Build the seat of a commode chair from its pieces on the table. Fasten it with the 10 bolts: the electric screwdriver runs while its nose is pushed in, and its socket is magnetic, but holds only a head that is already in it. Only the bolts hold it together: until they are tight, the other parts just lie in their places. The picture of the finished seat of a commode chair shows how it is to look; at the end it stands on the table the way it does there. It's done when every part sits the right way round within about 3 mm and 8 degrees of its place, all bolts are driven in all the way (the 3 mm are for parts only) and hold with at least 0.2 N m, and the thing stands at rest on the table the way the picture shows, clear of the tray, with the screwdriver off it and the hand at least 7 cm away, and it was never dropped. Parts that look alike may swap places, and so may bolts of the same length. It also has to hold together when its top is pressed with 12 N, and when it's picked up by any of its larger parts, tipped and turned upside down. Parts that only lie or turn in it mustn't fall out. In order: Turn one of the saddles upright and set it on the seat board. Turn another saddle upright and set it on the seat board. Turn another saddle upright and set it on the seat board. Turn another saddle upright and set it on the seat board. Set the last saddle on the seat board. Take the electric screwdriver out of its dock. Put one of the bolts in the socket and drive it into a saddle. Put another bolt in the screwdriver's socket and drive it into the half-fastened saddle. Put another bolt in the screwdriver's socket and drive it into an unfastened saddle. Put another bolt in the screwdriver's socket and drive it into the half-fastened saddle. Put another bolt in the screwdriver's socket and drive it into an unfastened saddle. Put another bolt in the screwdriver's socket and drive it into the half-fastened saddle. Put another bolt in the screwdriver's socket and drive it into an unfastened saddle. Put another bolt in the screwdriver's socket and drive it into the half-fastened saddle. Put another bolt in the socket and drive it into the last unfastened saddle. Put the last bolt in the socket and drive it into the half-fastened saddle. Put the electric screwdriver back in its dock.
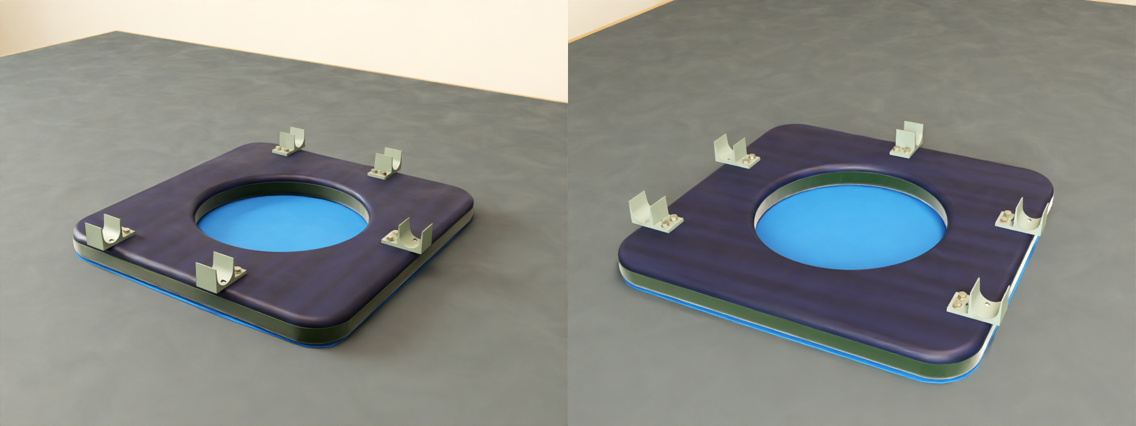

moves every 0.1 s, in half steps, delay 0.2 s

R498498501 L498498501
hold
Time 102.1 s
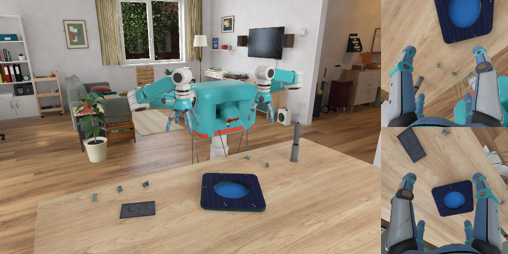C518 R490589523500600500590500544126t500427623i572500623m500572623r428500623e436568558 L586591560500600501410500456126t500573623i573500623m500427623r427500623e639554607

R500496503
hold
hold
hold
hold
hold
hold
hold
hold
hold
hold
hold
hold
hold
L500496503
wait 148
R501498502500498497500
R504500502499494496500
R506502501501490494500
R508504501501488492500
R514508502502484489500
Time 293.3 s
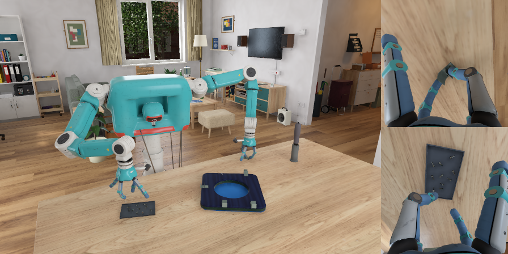C518 R432651487500600500454500411037t500475623i596500609m500526623r406500611e366606515 L586670615500600500421500561021t500518623i596500609m500484623r406500611e584550643

Lt500496498i499500501m500508496r499500499
Lt500493496i496500503m500511493r502500502
Li493500506m500510494r505500504
Lt500492496m500510495r505500504
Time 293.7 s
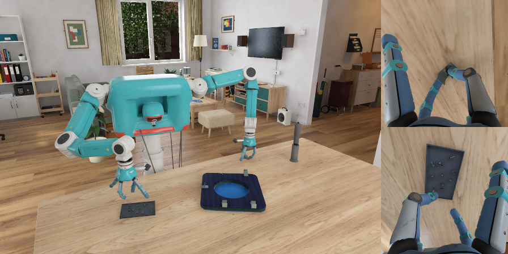C518 R432651487500600500454500411037t500475623i596500609m500526623r406500611e366606515 L586670615500600500421500561019t500518623i595500609m500486623r407500611e584550643

Lt500492497i495500504r505500504
Li495500504r504500503
Lr503500502
Li497500502
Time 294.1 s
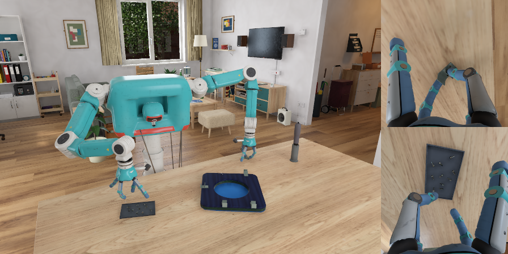C518 R432651487500600500454500411037t500475623i596500609m500526623r406500611e366606515 L586670615500600500421500561018t500517623i589500615m500486623r412500616e584550643

Lm500511495r502500501
Lr502500501
Lr503500502
Li501500499r504500502
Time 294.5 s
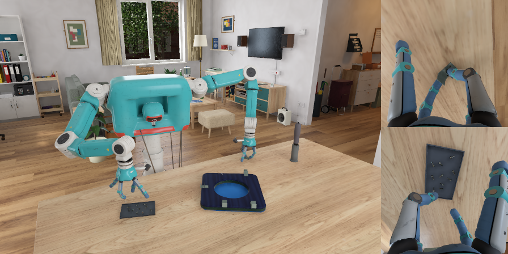C518 R432651487500600500454500411037t500475623i596500609m500526623r406500611e366606515 L585670615500600500421500561018t500517623i583500619m500486623r416500618e584550643

hold
Lr502500501
Lr502500501
Lr503500501
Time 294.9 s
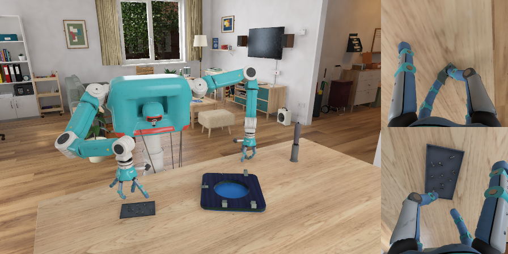C518 R432651487500600500454500411037t500475623i596500609m500526623r406500611e366606515 L585670615500600500421500561018t500517623i581500620m500486623r420500620e584550643

Lr502500501
Lr502500501
Lr503500501
L500490500r502500501
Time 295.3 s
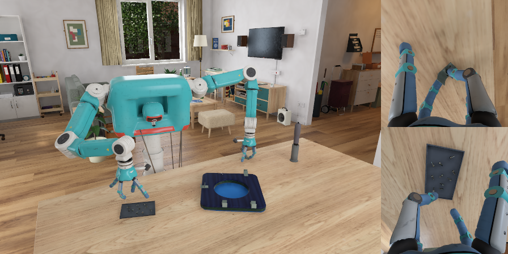C518 R432651487500600500454500411037t500475623i596500609m500526623r406500611e366606515 L586670615500600500421500561018t500517623i580500620m500486623r422500621e584550643

L500468500r502500501
L498444497500496500500
L487430490500484500500
L472430476500468500500
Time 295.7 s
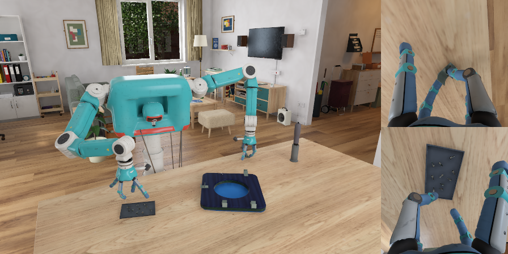C518 R432651487499600500454500411037t500475623i596500609m500526623r406500611e366606515 L585664615500600500420500560018t500517623i580500620m500486623r424500622e583545646

L452448456500446500500
L439468441500428500500
L432484436500422500500m500510496
L432492436500420500500
